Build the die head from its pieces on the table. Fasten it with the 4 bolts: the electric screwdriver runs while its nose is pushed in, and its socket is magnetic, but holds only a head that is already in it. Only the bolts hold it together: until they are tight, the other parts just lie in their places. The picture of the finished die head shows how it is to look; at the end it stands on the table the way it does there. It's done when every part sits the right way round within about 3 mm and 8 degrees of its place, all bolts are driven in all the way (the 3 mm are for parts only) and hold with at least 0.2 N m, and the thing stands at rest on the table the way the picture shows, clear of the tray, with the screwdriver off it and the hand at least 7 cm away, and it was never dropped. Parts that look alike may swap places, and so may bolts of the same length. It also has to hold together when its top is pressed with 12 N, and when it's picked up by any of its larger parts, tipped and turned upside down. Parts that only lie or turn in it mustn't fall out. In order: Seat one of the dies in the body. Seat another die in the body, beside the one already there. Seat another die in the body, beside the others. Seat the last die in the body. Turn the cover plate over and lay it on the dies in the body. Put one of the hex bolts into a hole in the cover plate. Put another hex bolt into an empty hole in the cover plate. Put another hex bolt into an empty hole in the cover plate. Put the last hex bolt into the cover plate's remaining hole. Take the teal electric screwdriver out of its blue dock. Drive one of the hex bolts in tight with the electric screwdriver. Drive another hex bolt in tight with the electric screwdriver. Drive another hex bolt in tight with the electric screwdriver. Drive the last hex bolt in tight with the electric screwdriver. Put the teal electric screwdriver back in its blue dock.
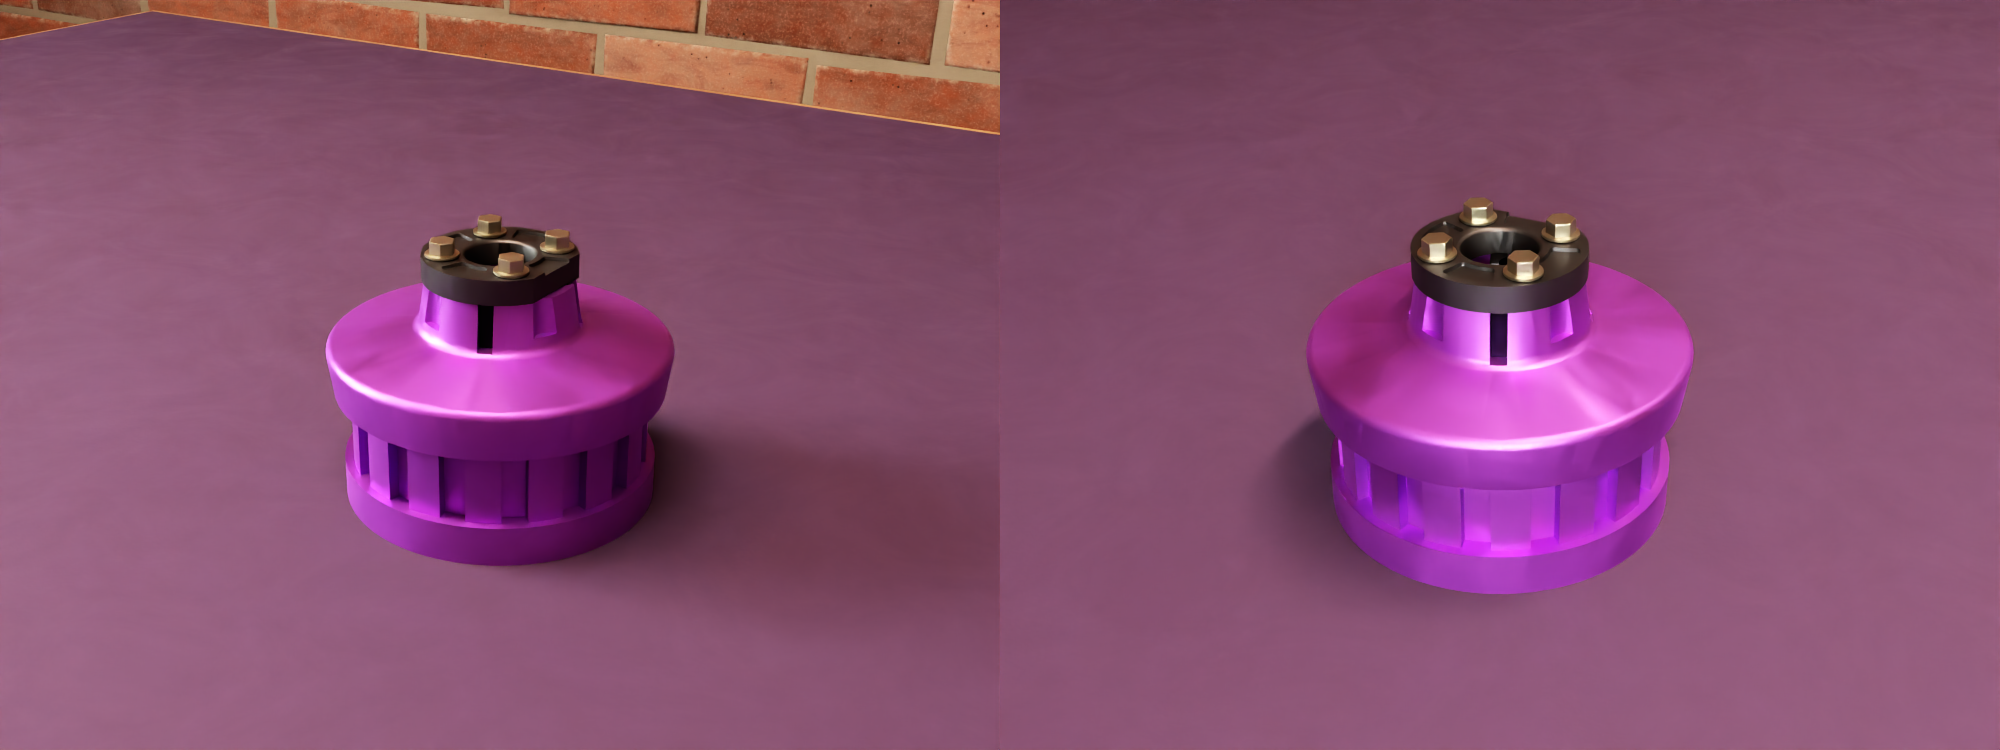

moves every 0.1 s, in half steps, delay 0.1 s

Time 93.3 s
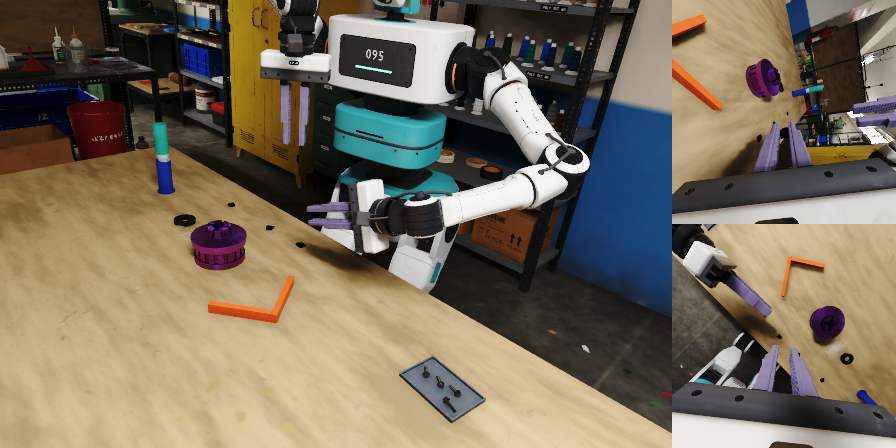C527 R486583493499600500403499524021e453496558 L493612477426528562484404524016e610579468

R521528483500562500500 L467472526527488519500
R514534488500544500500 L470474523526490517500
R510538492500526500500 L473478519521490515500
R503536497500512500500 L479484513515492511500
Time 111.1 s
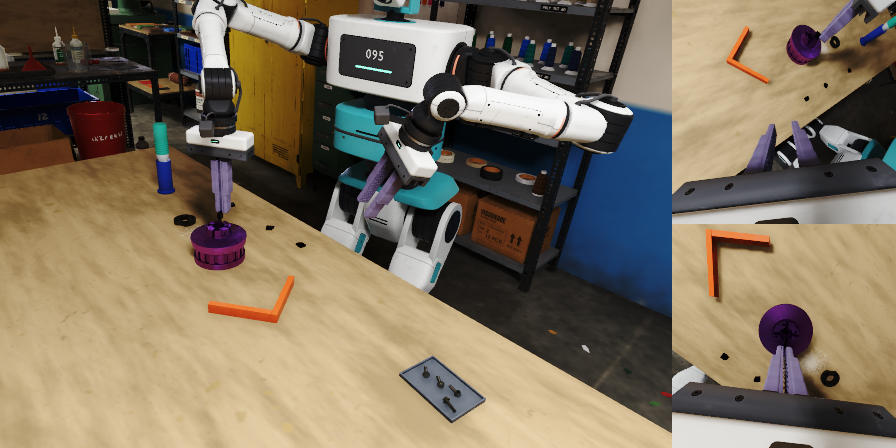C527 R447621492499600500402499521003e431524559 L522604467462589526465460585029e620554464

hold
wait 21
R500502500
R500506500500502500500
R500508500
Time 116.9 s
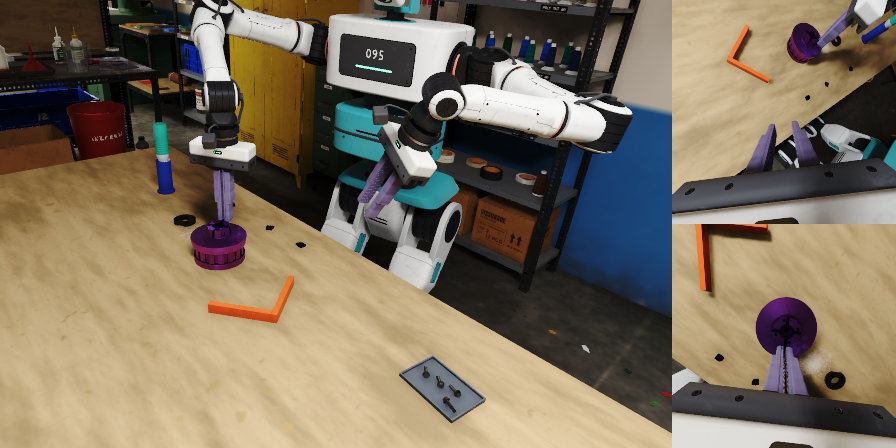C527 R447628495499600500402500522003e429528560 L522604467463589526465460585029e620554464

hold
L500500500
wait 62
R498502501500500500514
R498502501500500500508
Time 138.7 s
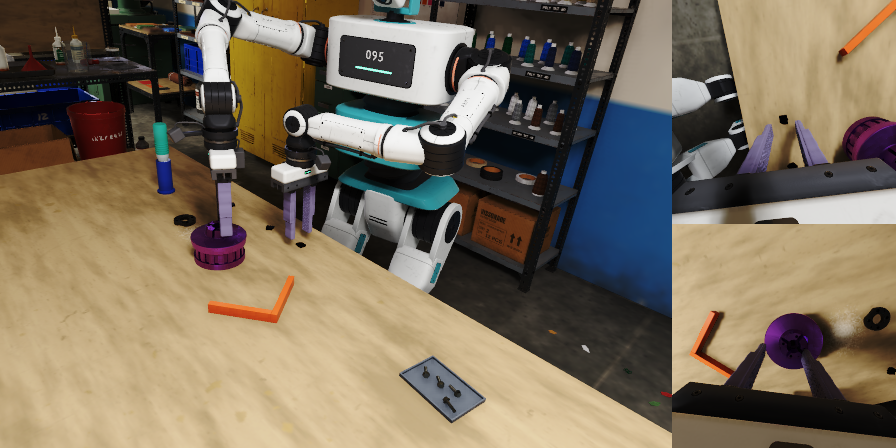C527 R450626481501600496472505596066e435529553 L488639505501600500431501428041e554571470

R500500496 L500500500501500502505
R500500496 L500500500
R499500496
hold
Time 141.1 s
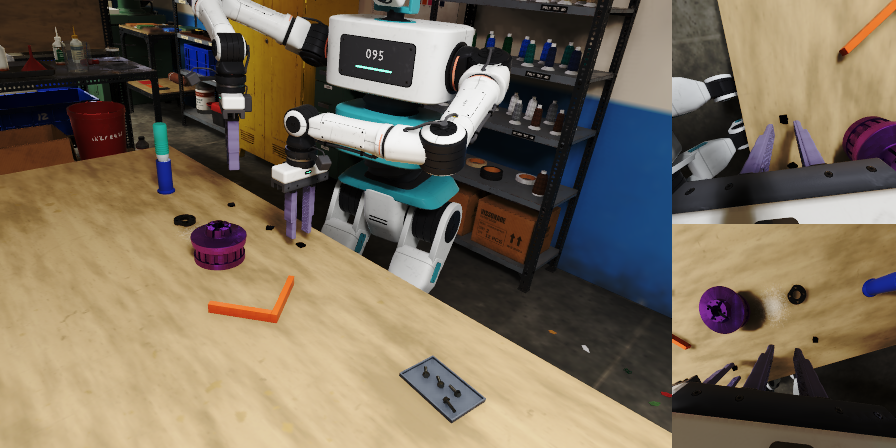C527 R445609531500600497472503596036e417521601 L489639505500600500431501428036e554571470

R493482557
R495488541
R496494523
R499498509
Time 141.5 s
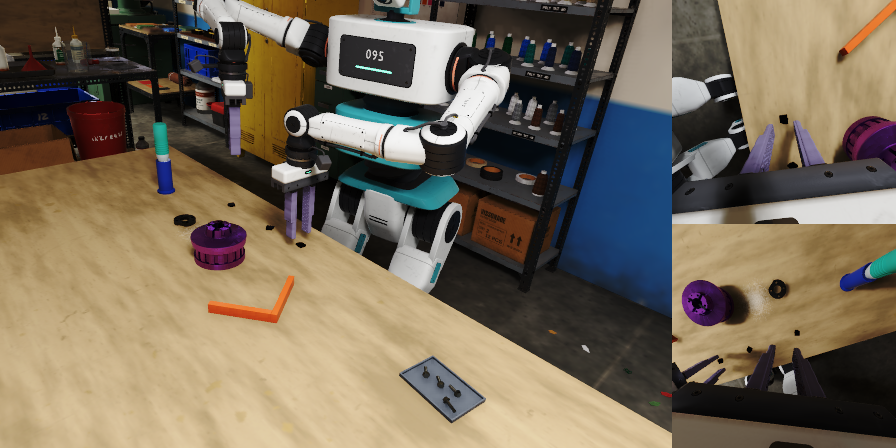C527 R443605544499600497472502596032e417525616 L488639505500600500431501428036e554571470

R499500503502500499503
hold
hold
hold
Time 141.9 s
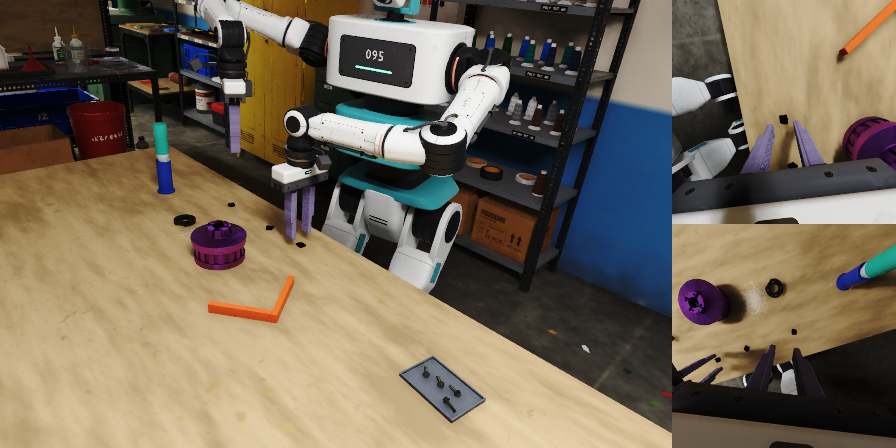C527 R443605545500600498472502596032e417525616 L489639505500600500431501428036e554571470

R500500500500500500503
R500500500500500500495
hold
hold
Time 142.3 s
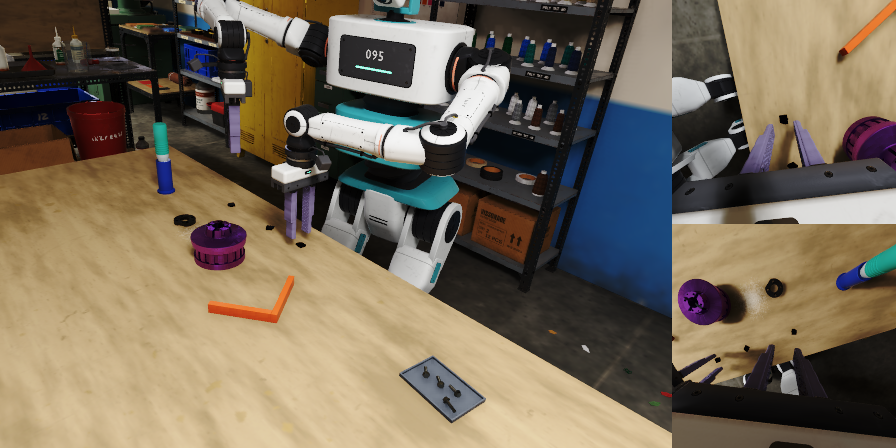C527 R443605545500600498472502596030e417525616 L489639505500600500431501428036e554571470

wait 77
L500506500498500501494
L500516500498502501500
L500522500500502500492
L499520498
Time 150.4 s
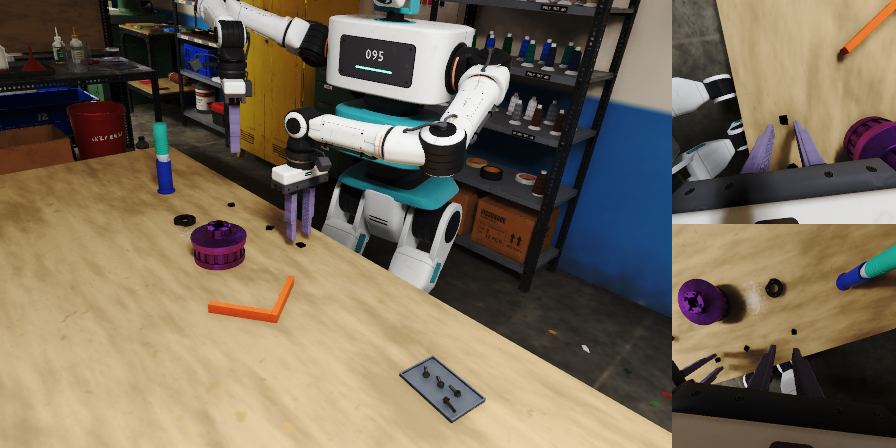C527 R443605545500600498472502596030e417525616 L489641505500600500430500429028e554572470

L498518501
L498518501
L500514500
hold
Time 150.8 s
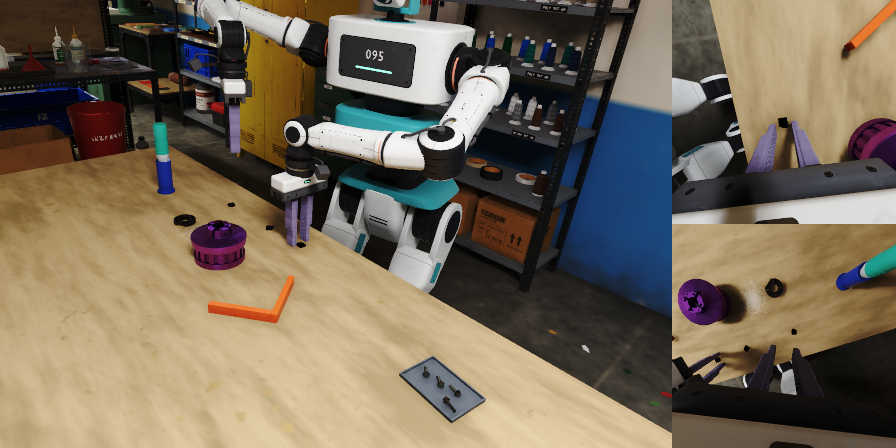C527 R443605545500600498472502596030e417525616 L488645505500600500430500429028e554574471

hold
L500500500500500500488
hold
hold
hold
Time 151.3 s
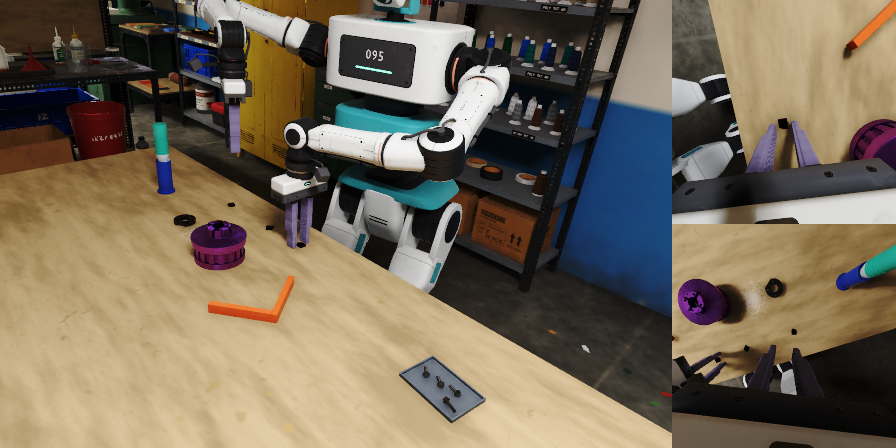C527 R443605545500600498472502596030e417525616 L488646505500600500430500429018e554574471

hold
L500500500500500500491
hold
hold
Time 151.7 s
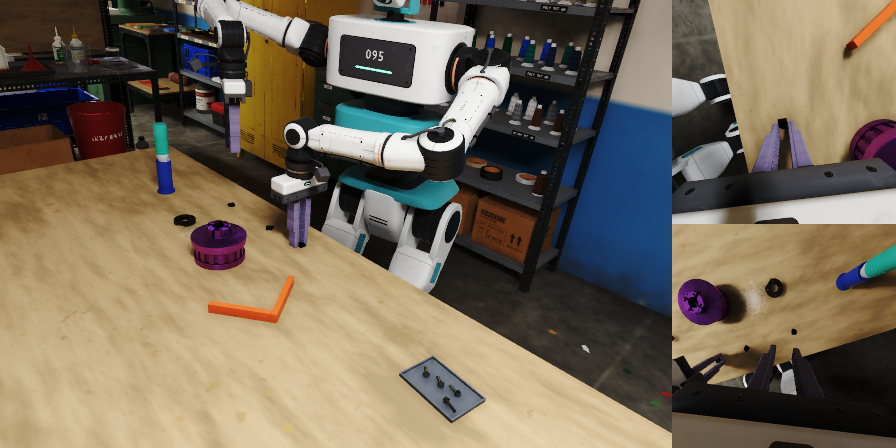C527 R443605545500600498472502596030e417525616 L488646505500600500430500429016e554574471

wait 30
R503500497500494500500 L500494500
R507498491500480500500 L499478498500502500500
R513496480500466500503 L499466496500504504500
R520494470500450500500 L498464494499510513500
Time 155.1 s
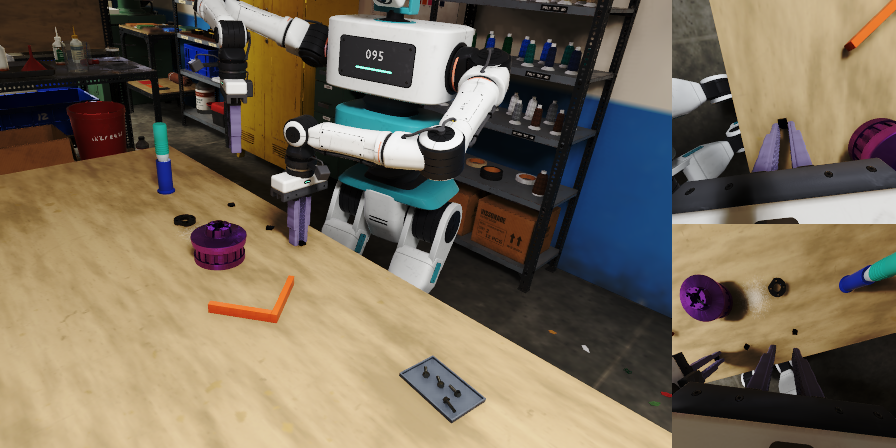C527 R444604544500600498462501592030e416524613 L488642504500600500429499429016e555572470

R524492462500438500497 L496468491498516522500
R527492459500434500500 L497474486499518529500
R527492459498432501493e505482448 L497478486498520533500
R527490459498430501500 L495480487498522533500
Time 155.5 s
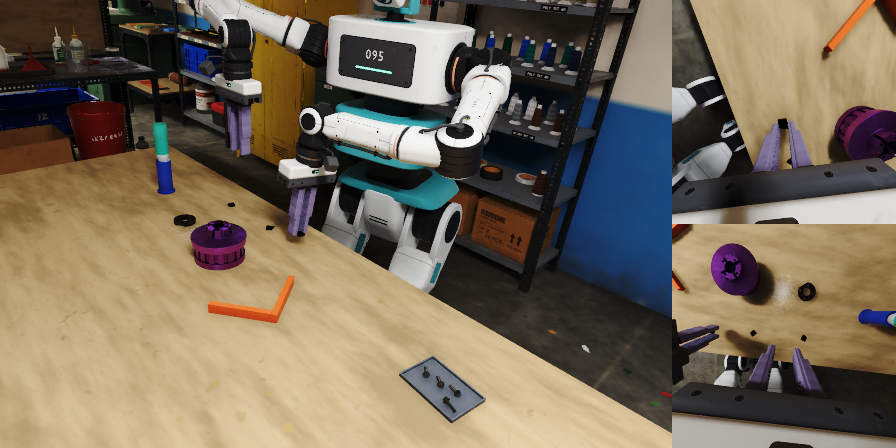C527 R449603537500600499428501570033e417522604 L488637502484599499424487437016e563571466

R526488462498428501500 L496478489498522533500
R526490462500428500500 L496480489498520533500
R527490459500430500500 L496478489498520533500
R529492458498430501500 L498478490498522533500
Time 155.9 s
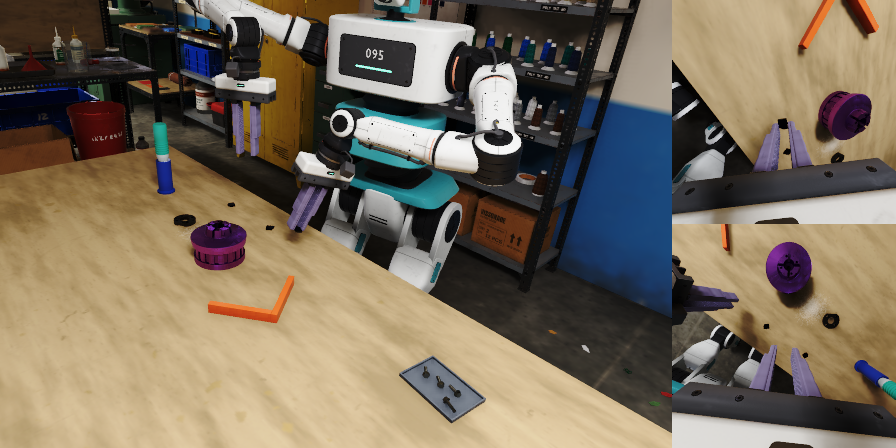C527 R456600527501600499401501515026e419519590 L486632499457590502421463452016e583572462

R527492461497430499497e513496456 L498478490497522536500e579498498
R526490462500430500507 L497476488497522536500
R525490460500428500500 L499474487498522533500
R527490459498428501500 L500476489498522533500
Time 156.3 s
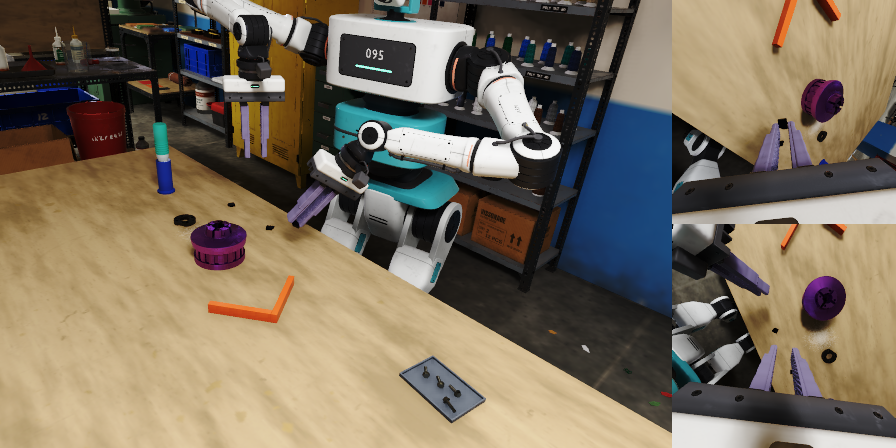C527 R462598518501600499408501461026e422519579 L486627496435576510426441467016e600571462

R526488457498430501500 L498476490498522533500
R525490460500430500500 L500474489498522533500
R524492462500434500500e519502460 L501476491499520530500
R520494468498444501500 L500478494500516526500
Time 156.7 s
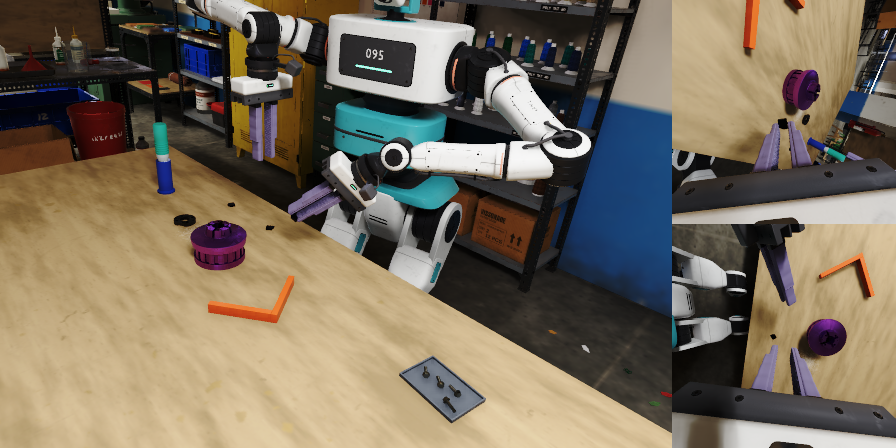C527 R467596509501600500442501419023e426520569 L486621494421558521439424479016e611568464

R515494473497454499503 L500480494498514522500
R514496475500456500500 L500484494497514520500
R515496473500454500500 L501484493498514522500
R517492472498452501494 L502482495499514524500e527562530
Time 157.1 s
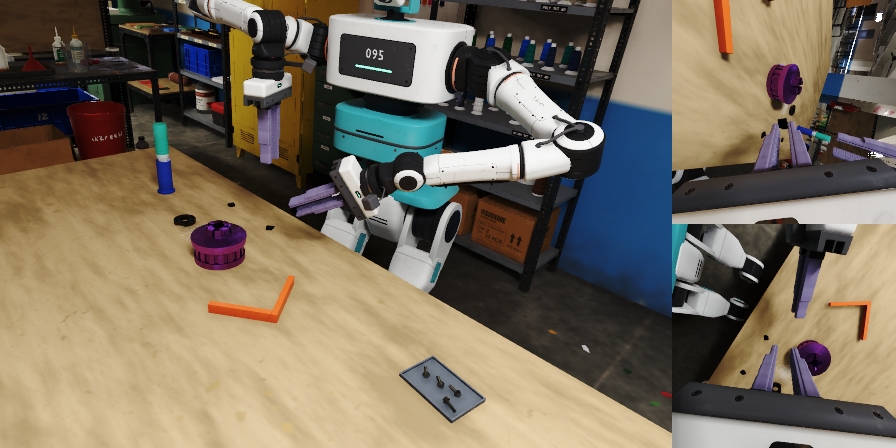C527 R471595503502600500476501403026e429522563 L485618492415544529451414486016e615569465

R518492469498450501500 L503480497497516525500
R521492466500442500500e523500467 L502476495497518529500
R524490462500434500500 L504474494498522533500
R527490461498430501500 L508472493497522536500
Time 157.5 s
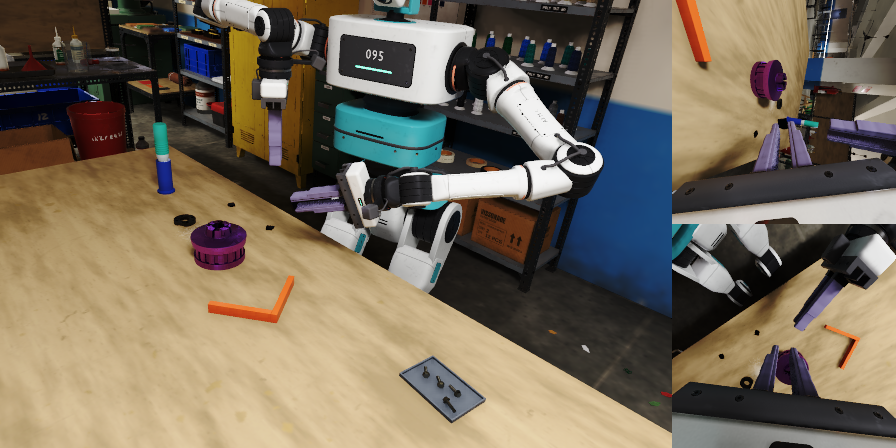C527 R475593496502600501519500402020e434523556 L486613490412527540468406493016e618583473

R527492461498428501500 L506472493496520534500
R526492462500430500500 L504474494497518531500
R524496462498434501500 L504478494498516527500
R519512471498448501500 L504484494499512520500
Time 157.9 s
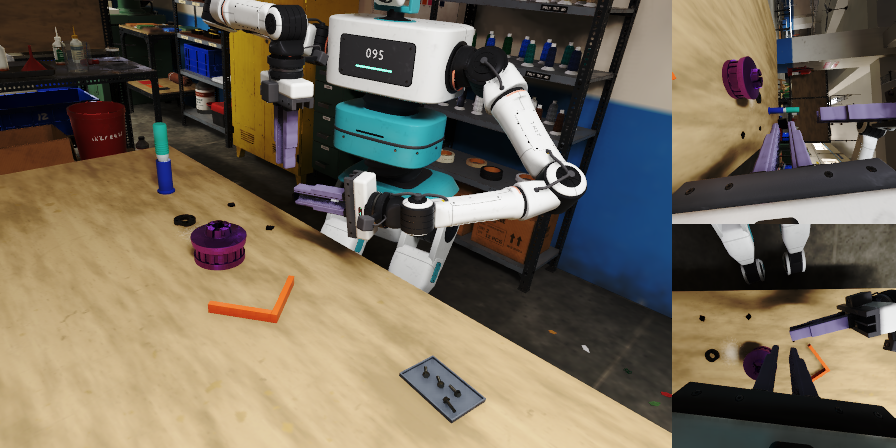C527 R480591488501600501562500421020e439525550 L487608489414508551489401498016e615591477

R512526480500466500500 L503490497499508513500
R506532489500484500500
R503530497498494501500
R503516501
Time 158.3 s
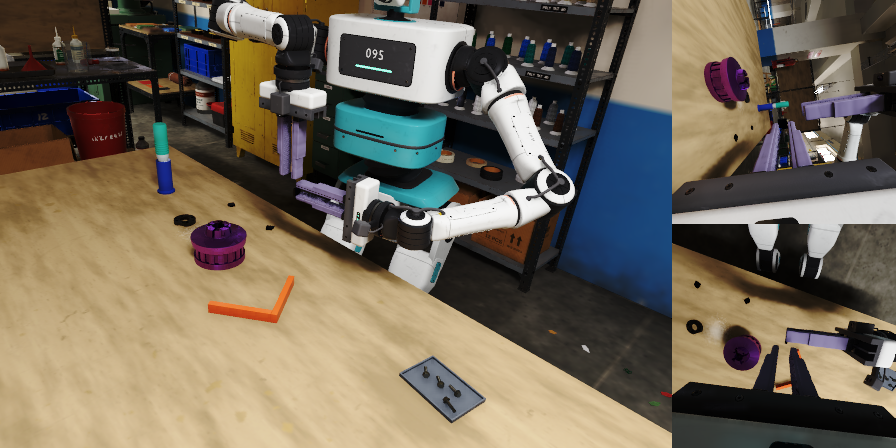C527 R483596483501600501581500442020e443528545 L487605488417500556500400499016e612594478

hold
hold
L500500500500502500500
hold
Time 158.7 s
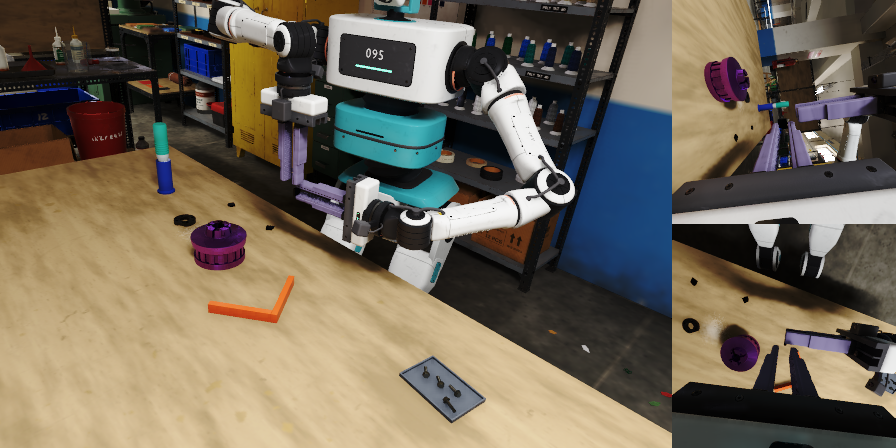C527 R484598483501600500582500443020e443529545 L488605488418500557499400499016e612594478

hold
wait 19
R500502500500500500497
R500510500
R500516500500502500505
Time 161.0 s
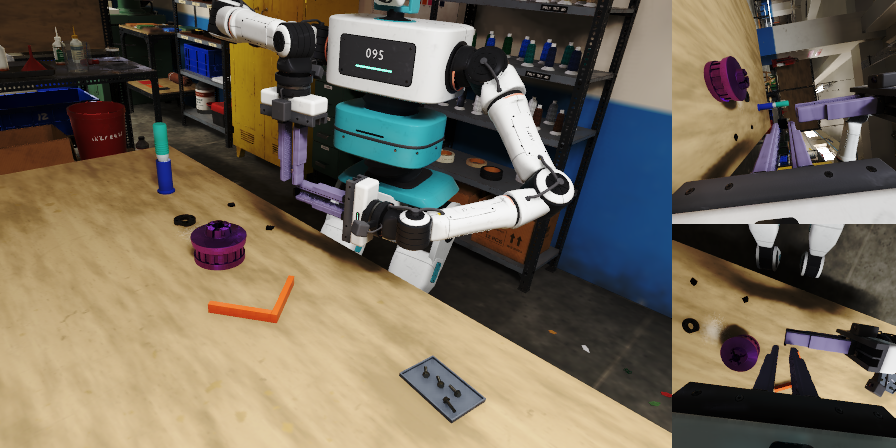C527 R484599483501600500582500443020e442530545 L487605488418500557499400499016e612594478

R500518500
R500518500
R500516500
R500514500
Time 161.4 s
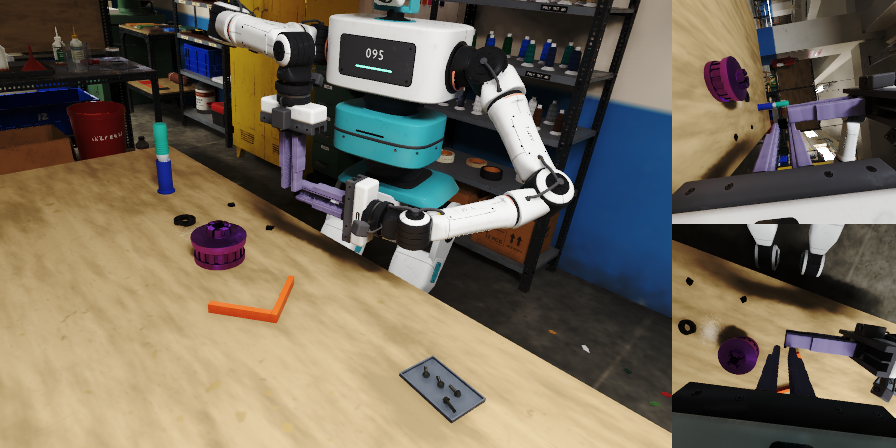C527 R484602483501600501581500442015e442531545 L487605488418500557499400499016e612594478

hold
R500502500500500500503
R500500500500500500493
hold
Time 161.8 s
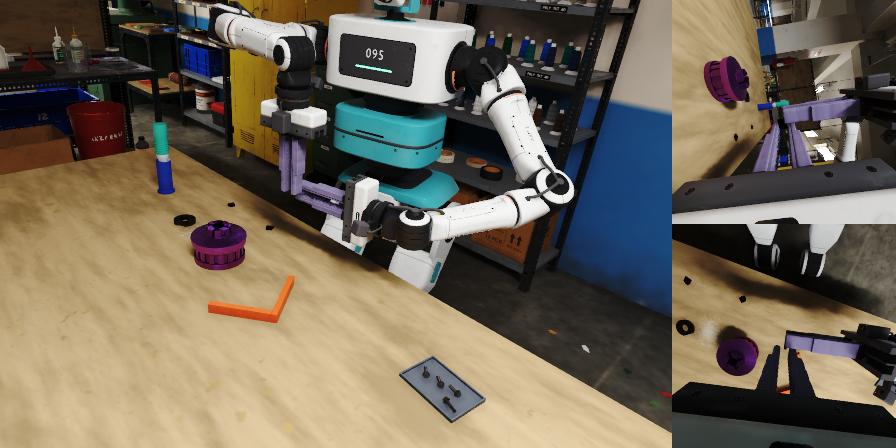C527 R484604483501600500581500442015e442532545 L487605488418500557499400499016e612594478

hold
hold
hold
hold
